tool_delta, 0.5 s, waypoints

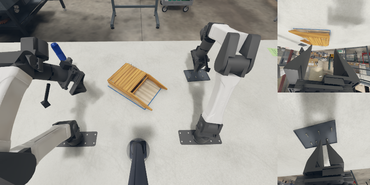R 355 575 537, -2 100 7, -100 -1 -6, 14. L -263 452 332, 47 75 46, -67 -3 74, 70. Camera 1392, 0 84 55, 100 0 0

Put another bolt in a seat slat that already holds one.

R516484528500504504500 L500500500500500500500
